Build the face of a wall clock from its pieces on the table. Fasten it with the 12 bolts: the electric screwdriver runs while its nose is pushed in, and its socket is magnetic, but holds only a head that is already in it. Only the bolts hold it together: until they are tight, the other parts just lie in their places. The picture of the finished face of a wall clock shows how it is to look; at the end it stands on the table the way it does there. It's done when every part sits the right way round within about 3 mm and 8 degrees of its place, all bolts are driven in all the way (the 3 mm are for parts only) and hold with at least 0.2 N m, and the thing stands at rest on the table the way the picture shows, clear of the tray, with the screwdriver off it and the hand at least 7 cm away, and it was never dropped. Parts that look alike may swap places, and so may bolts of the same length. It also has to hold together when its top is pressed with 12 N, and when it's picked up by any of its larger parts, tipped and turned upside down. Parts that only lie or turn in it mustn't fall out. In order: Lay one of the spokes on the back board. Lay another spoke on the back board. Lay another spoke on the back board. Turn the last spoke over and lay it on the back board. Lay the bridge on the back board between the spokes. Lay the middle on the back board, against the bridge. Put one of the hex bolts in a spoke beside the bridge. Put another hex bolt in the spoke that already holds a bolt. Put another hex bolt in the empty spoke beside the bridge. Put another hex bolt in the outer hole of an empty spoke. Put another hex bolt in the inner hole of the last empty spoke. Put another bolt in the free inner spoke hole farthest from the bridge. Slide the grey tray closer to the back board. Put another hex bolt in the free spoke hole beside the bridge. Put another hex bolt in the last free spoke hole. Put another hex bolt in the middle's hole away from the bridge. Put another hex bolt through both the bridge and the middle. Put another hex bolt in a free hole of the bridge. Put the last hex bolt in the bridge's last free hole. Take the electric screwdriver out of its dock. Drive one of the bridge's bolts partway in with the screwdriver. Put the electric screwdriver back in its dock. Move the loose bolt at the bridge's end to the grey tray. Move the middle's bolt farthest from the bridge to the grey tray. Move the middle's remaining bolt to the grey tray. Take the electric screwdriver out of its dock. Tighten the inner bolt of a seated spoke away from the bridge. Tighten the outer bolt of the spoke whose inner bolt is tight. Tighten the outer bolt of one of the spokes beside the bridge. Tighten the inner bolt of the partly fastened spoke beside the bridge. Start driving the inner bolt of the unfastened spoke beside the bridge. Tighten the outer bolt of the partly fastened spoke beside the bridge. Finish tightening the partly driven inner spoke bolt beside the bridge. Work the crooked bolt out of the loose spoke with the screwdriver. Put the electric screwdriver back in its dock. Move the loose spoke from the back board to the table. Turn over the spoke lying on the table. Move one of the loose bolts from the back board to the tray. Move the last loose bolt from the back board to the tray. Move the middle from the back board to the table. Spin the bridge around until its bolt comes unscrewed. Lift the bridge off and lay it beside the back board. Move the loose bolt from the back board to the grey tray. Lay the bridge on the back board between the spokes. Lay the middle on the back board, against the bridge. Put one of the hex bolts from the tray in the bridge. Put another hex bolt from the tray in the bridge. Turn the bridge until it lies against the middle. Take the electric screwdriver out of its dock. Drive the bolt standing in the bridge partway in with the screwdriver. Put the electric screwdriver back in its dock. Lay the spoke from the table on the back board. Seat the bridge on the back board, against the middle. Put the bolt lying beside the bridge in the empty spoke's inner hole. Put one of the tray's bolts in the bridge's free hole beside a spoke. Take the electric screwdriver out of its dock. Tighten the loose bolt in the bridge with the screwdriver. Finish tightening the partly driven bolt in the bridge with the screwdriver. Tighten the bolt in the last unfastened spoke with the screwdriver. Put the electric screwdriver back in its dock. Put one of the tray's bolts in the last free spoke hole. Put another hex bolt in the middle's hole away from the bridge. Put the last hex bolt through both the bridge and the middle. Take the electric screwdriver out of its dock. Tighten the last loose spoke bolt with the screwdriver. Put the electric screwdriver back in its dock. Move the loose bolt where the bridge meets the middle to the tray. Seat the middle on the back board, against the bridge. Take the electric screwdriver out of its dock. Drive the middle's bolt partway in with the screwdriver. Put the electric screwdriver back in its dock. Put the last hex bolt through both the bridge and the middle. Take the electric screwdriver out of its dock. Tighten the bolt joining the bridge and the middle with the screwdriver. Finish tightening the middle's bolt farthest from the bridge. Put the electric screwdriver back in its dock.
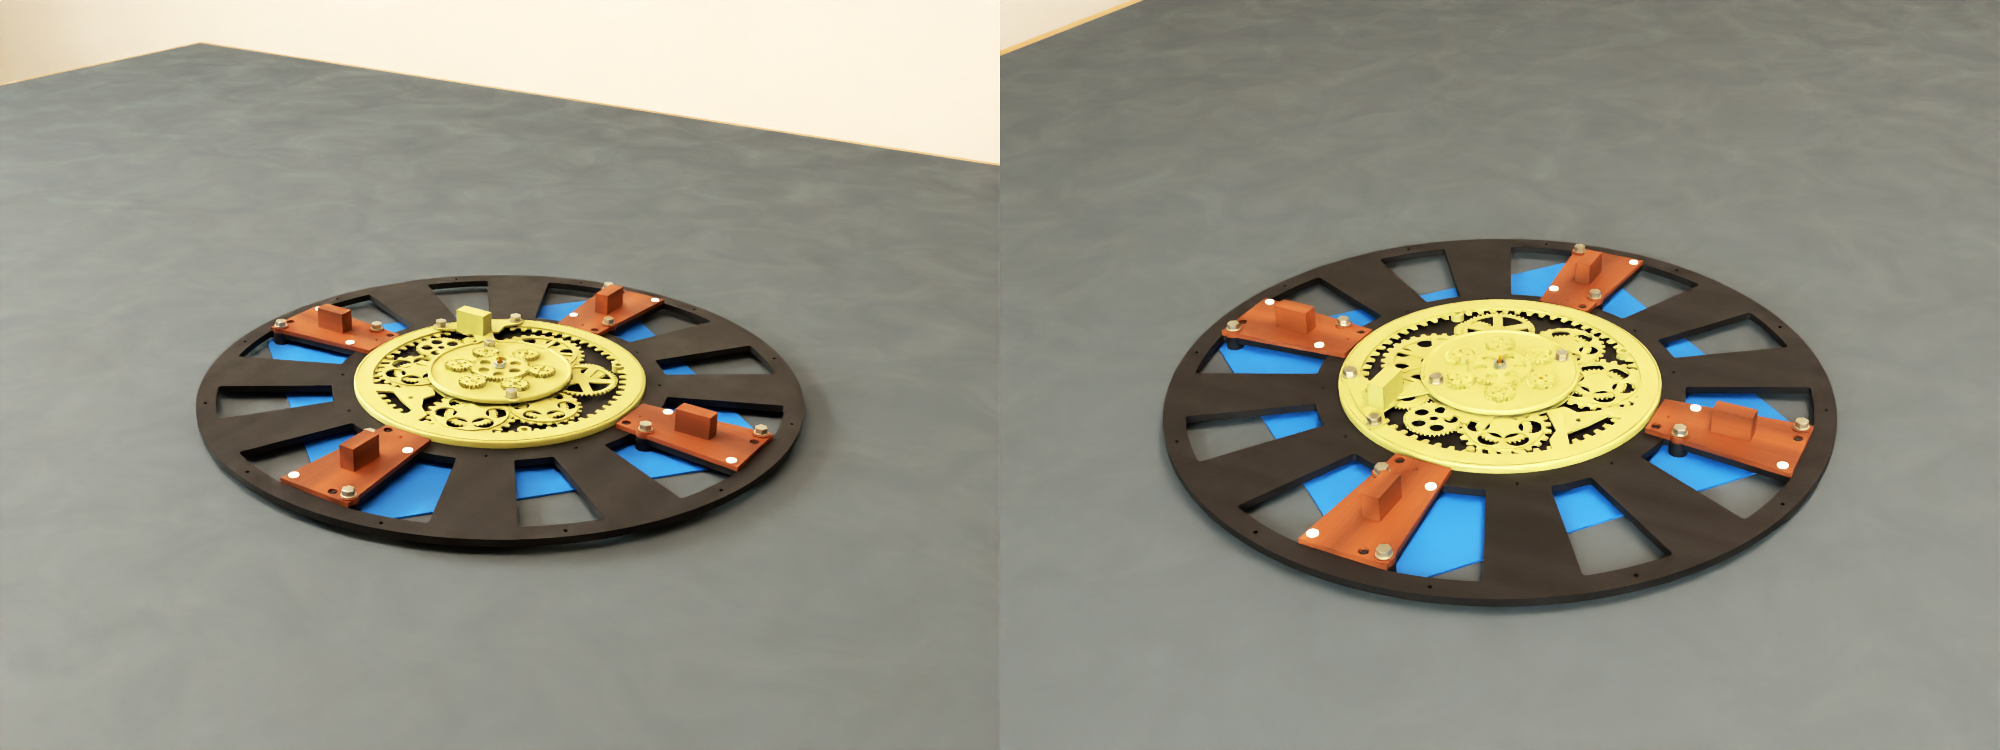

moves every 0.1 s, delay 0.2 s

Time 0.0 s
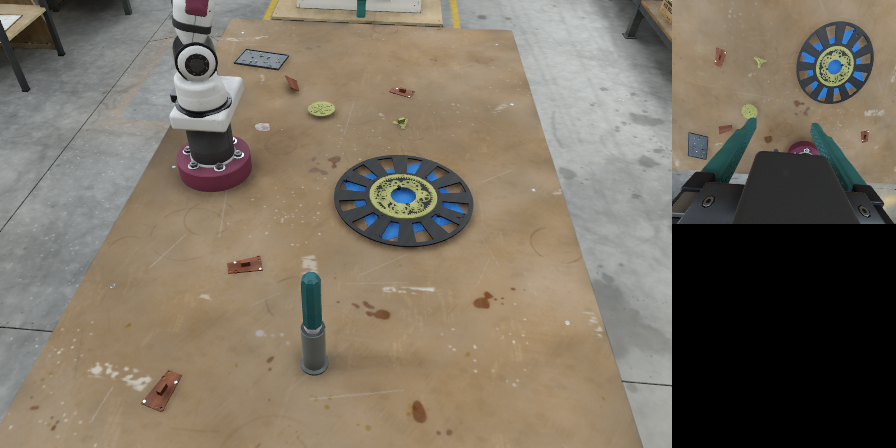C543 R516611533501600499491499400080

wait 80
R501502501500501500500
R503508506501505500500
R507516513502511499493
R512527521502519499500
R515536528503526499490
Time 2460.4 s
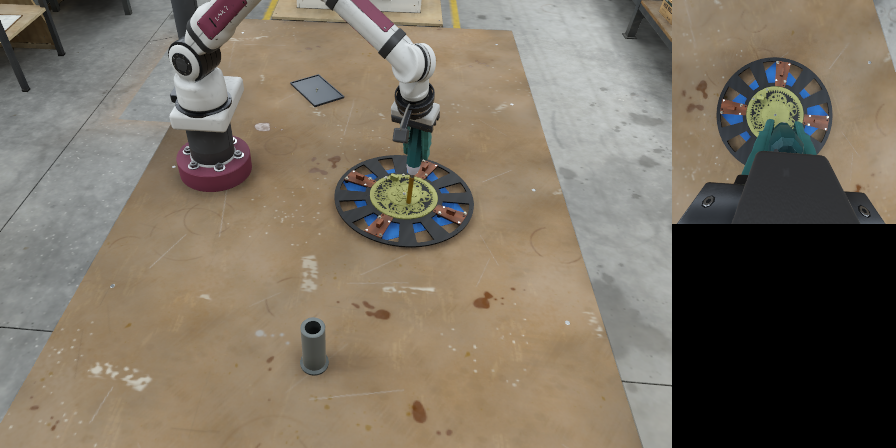C543 R545662476516593531589500454028

R499499500
R499499500
R500499500
R500499500
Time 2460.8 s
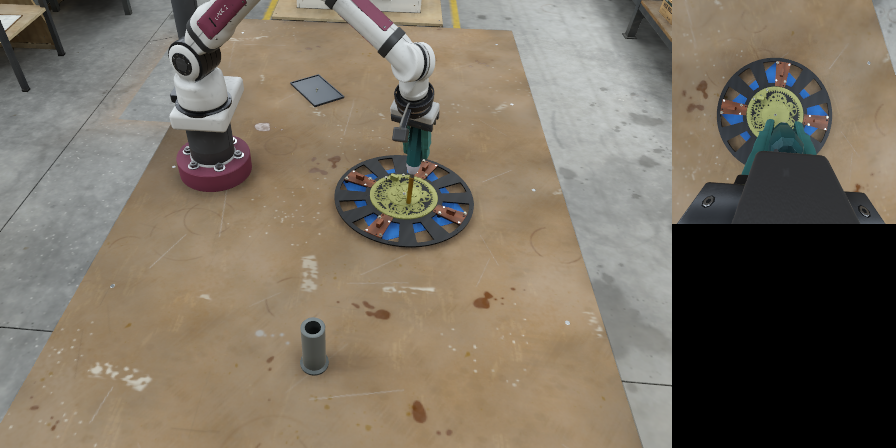C543 R544662476517593531589500454028

hold
hold
hold
hold
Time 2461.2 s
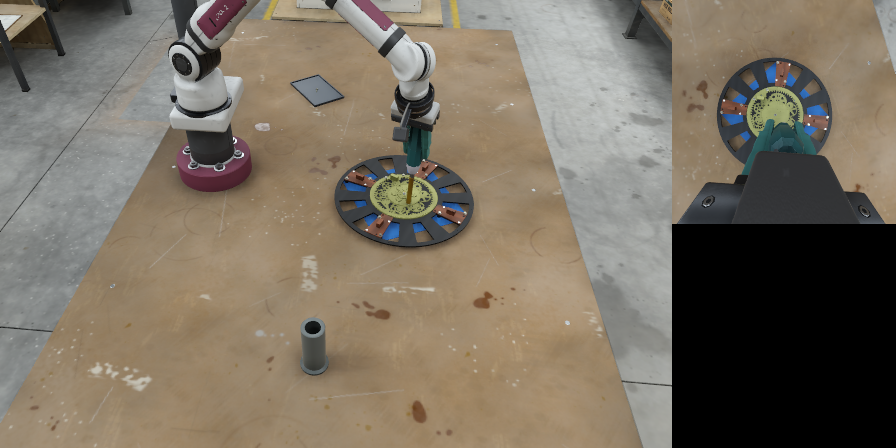C543 R545662477516594531589500454028

hold
hold
hold
hold
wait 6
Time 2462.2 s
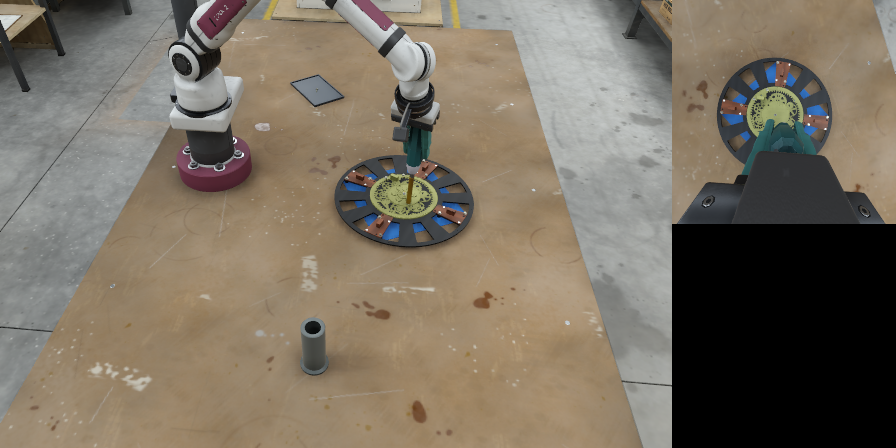C543 R545662477516594531589500454028

hold
hold
hold
hold
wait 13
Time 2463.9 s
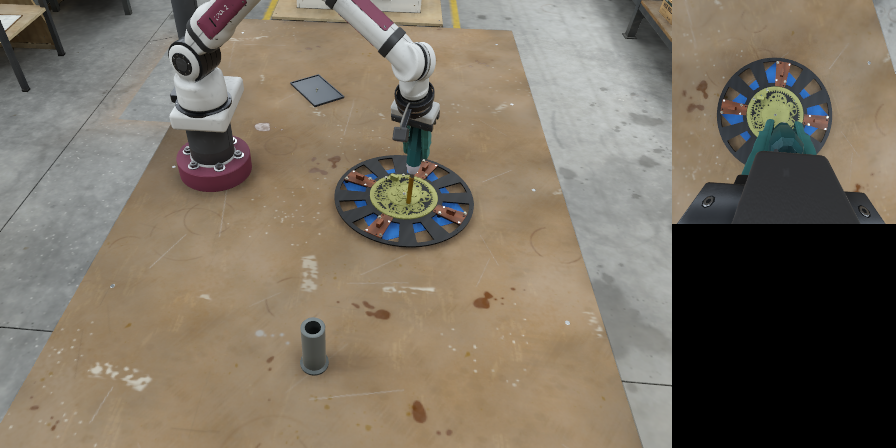C543 R545662477516594531589500454028

hold
hold
hold
hold
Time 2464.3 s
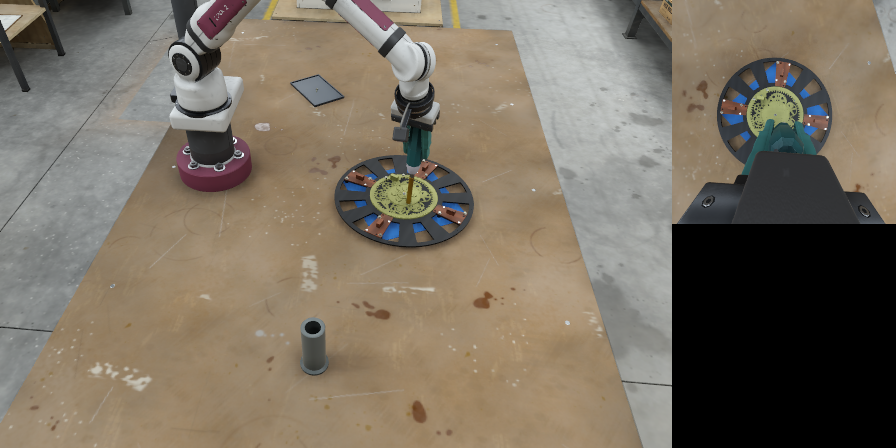C543 R545662477516594531589500454028

hold
R499499497503500500500
R498500492508499499500
R497501487512499499500
R497502482516500499500
R497503480518500499500
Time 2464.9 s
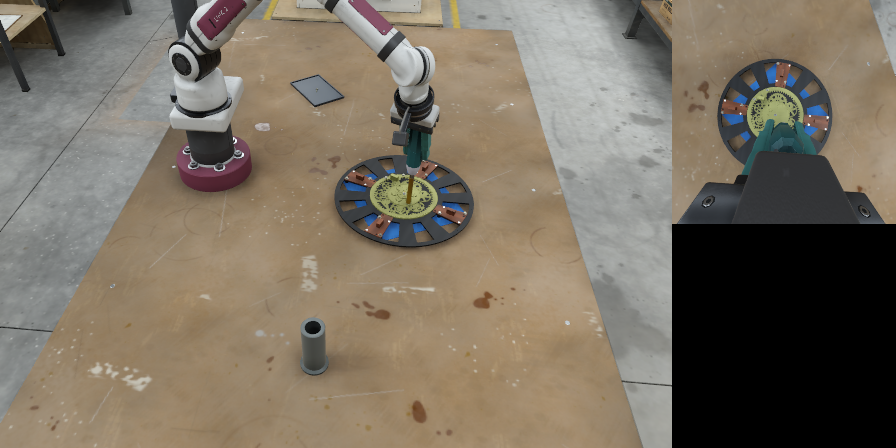C543 R544662475517592536589502454028

R497504480519500499500
R497505482516500499500
R498505486513501500500
R499503490509500500500
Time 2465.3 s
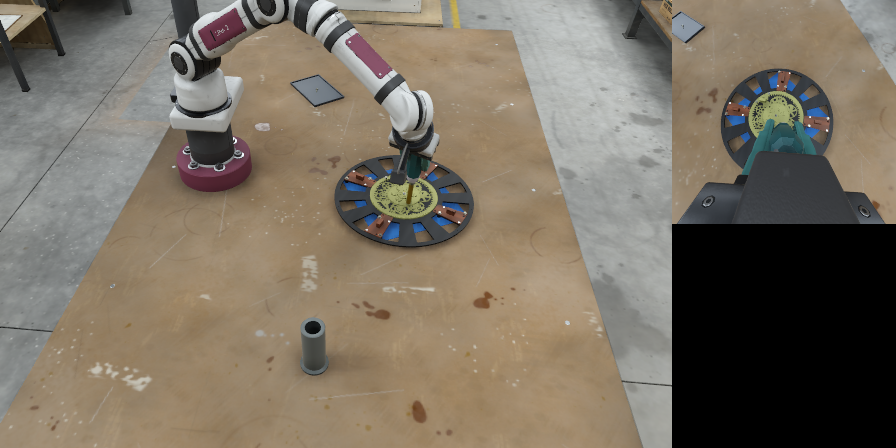C543 R543662467519579559589511457028

R500501494504500500500
R500495499499500501500
R500489504493500501500
R500489505493500501500
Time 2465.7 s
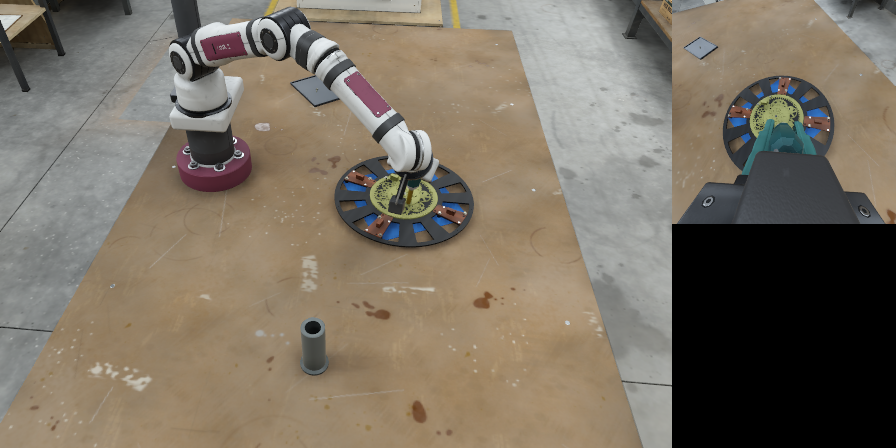C543 R543664462520569569589516458028

hold
hold
hold
hold
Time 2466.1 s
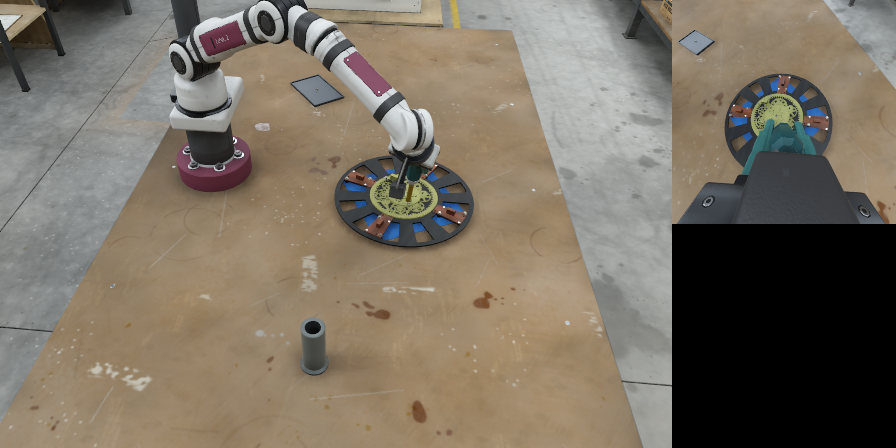C543 R543660463519575564589514457028

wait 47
R499498499
R497495493499503501500
R495491485498508503500
R489484473497515506500
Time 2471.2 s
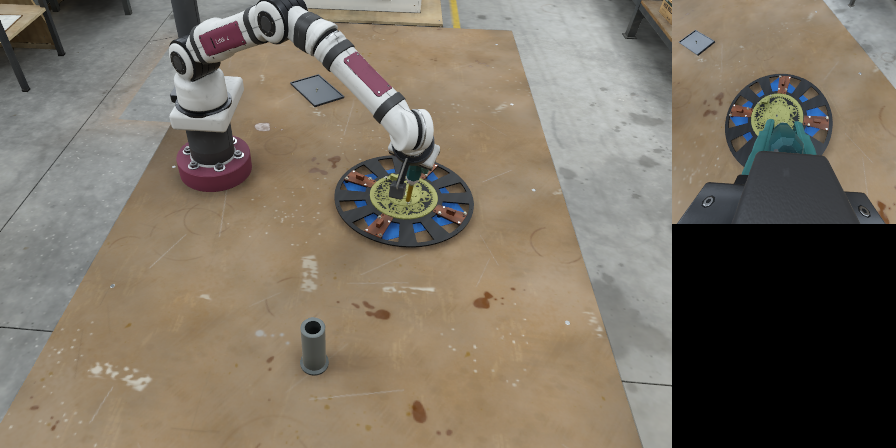C543 R543660463519574564589514456028

R484479462496521508500
R480477456495524509500
R478478453495525509500
R477479452495526509500
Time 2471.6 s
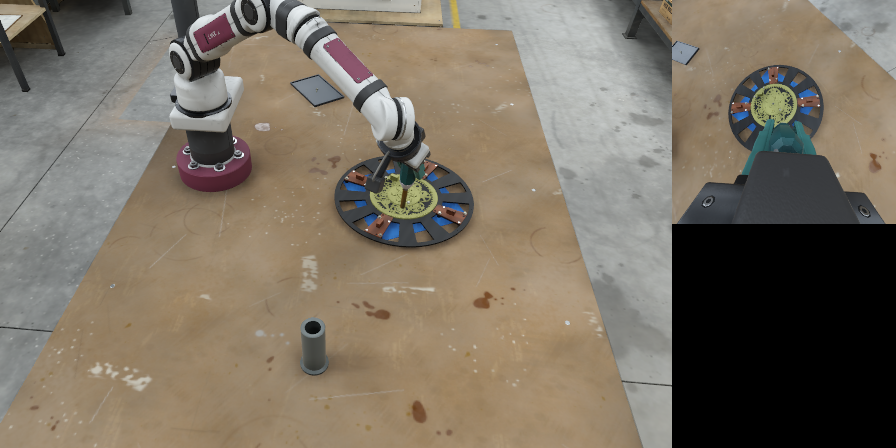C543 R538653450527580554574519436028

R476480452495527508500
R475481452495527507500
R474483451495528507500
R473485450494528507500
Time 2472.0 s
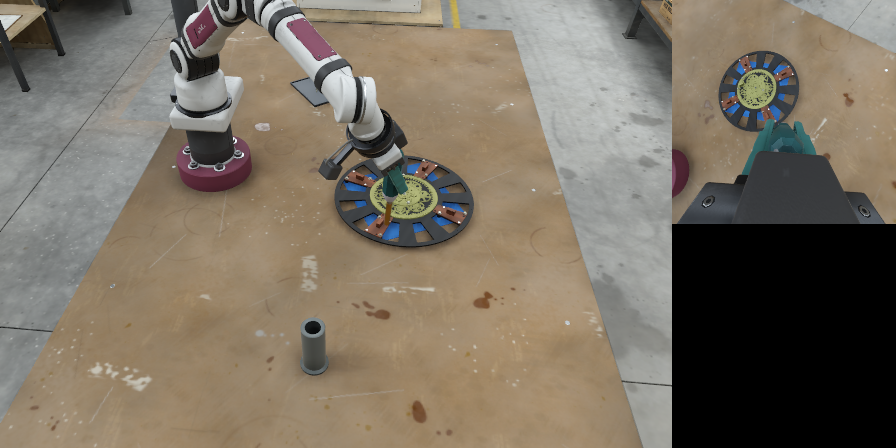C543 R528645430535586537543520412028

R472488449494527506500
R471491449494527505500
R471493450494528505500
R470494450493528504500
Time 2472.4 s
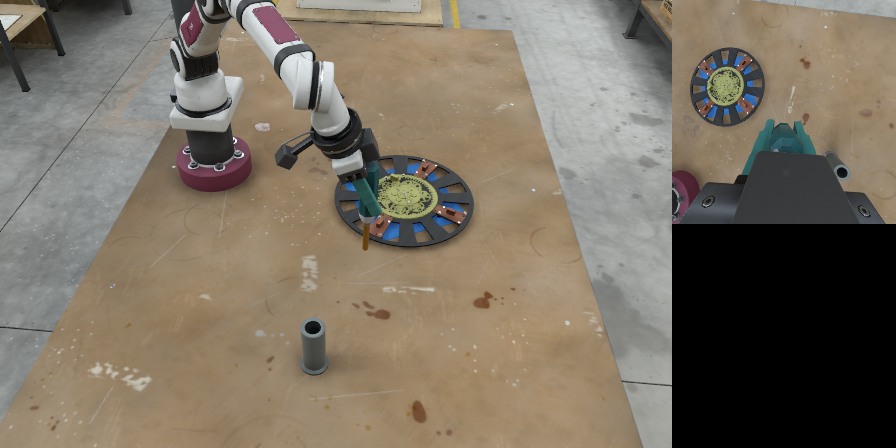C543 R517639409537592515504515401028

R469496449493527503500
R469497450493525503500
R470498454494524502500
R476498464495519501500
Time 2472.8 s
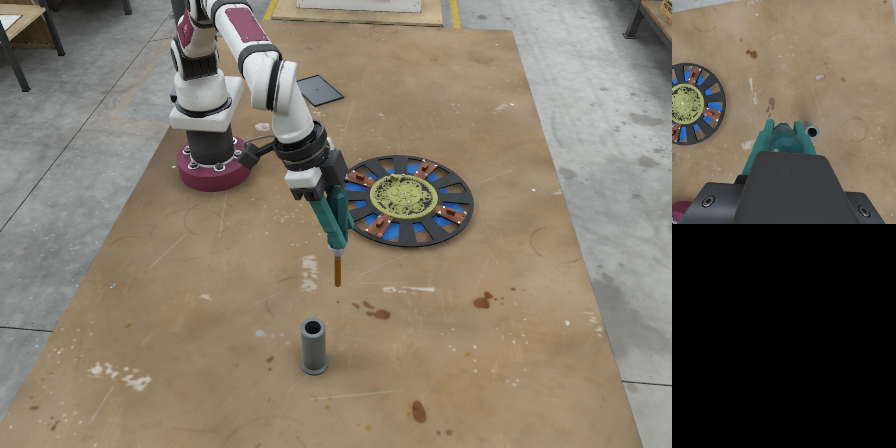C543 R504637388534594493465506407028

R484498475496513501500
R491498487
hold
R500500499
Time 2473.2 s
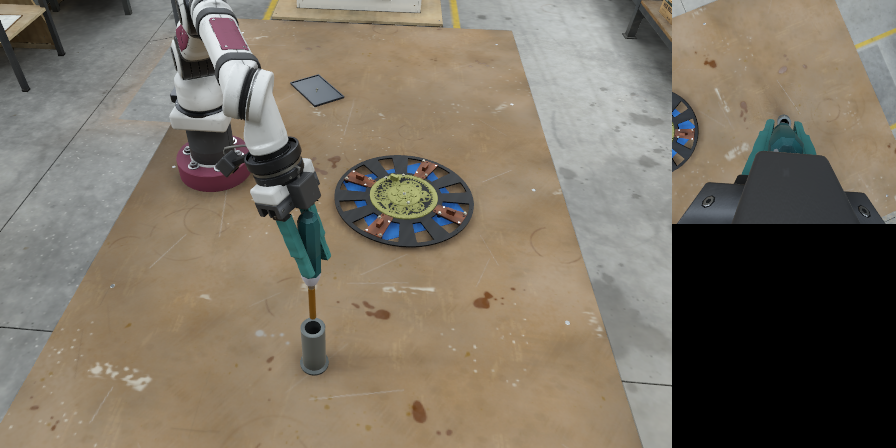C543 R496636375529594480444500417028

hold
hold
hold
hold
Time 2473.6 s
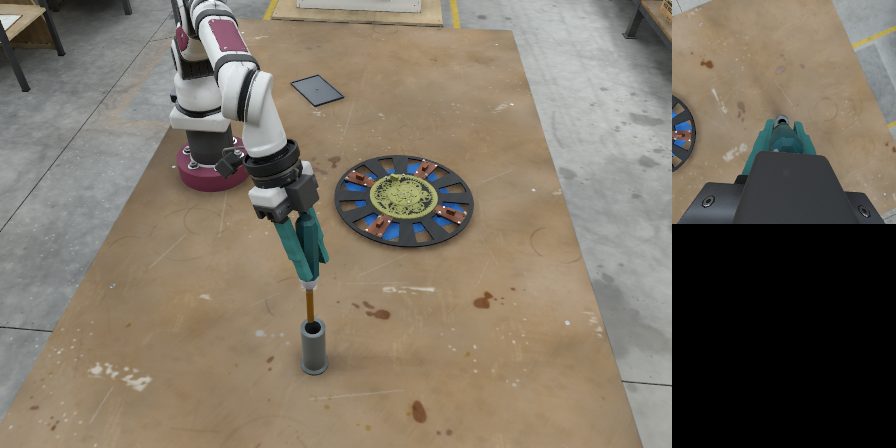C543 R496637375529593480444500417028

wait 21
R500506500
R500516500
R500530500500501500500
R500539500
R501543500
R501540500
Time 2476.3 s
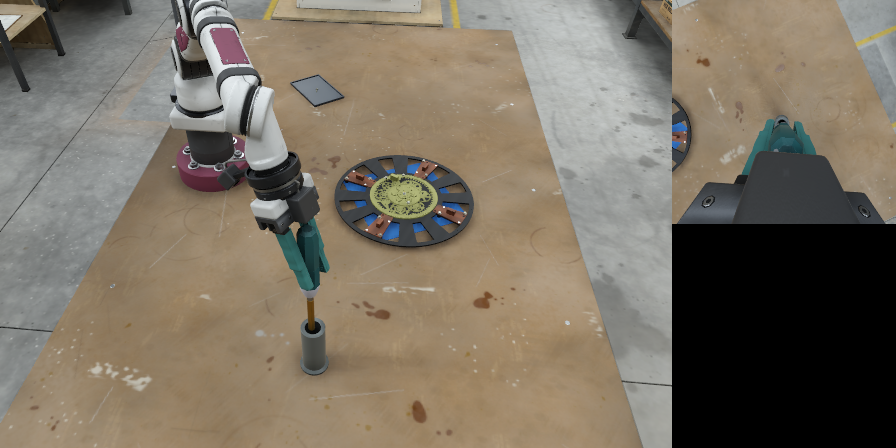C543 R496641375529593480444500417028

R500532500
R500521500
R500513501
R500508501
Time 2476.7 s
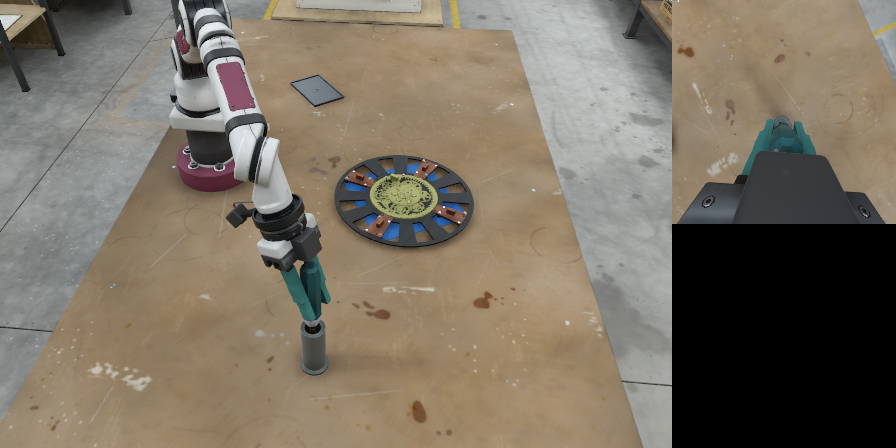C543 R496659374529593479443500418028

R500504500
hold
R499500500500500500500
hold
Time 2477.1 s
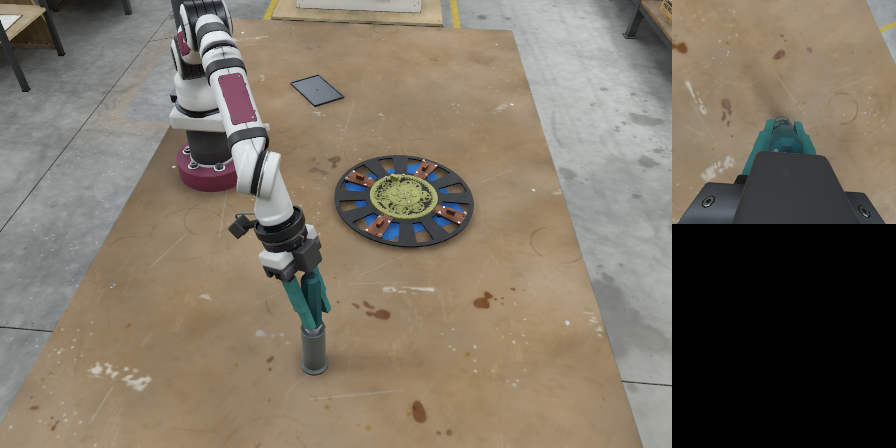C543 R496664374529593479443499418028

hold
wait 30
R500500500500500500524
hold
hold
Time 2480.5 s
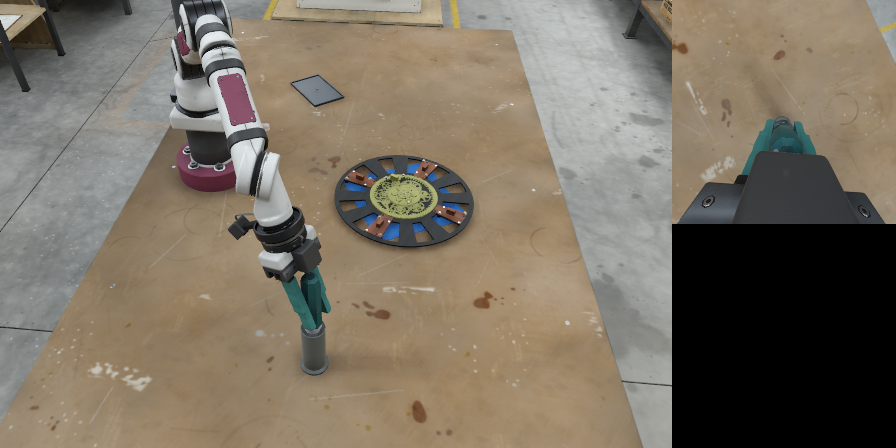C543 R496664374530593479443500418028

hold
hold
hold
hold
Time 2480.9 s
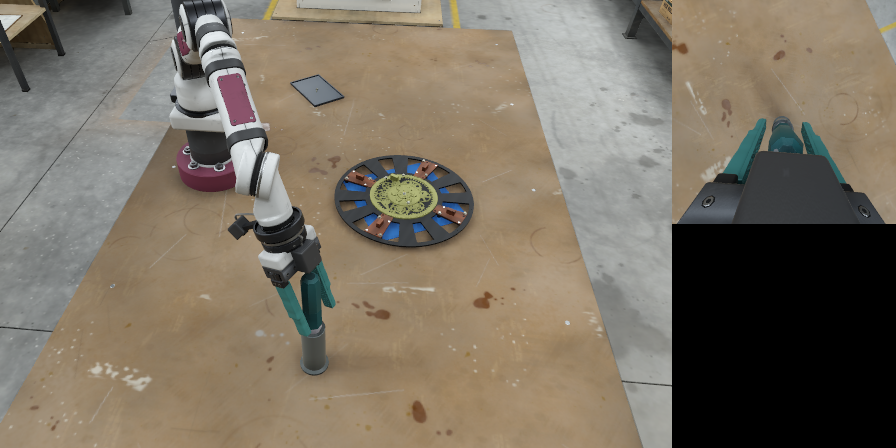C543 R496664374530593479443500418052

hold
R499500501
R498494502
R496487503
R493476505
R490466507
R488460509
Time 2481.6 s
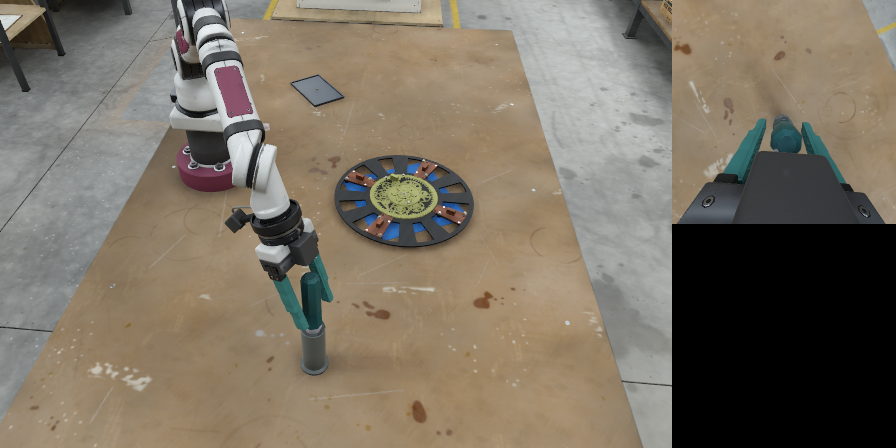C543 R495662375530593479443500418052

R488461511
R494468518502501500500
R501478527504502500500
R509491538506504500500
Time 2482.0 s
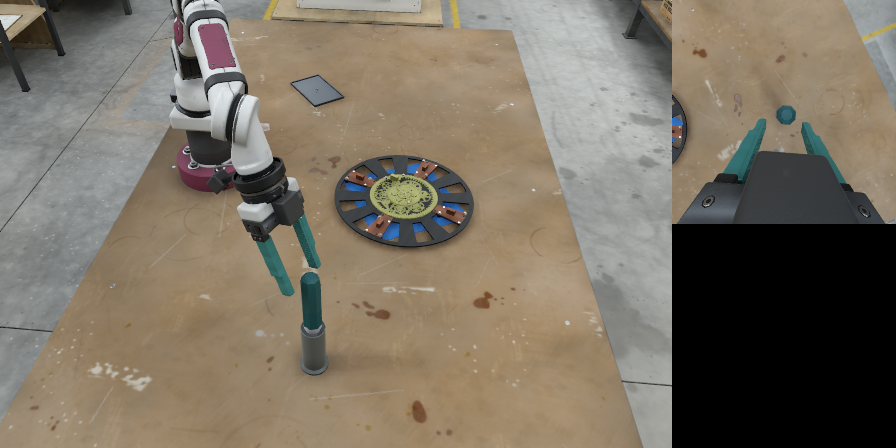C543 R490645379530593479443499418052

R514503547507505500495
R516510552508505500500
R515511554508505500500
R514510556508505501500
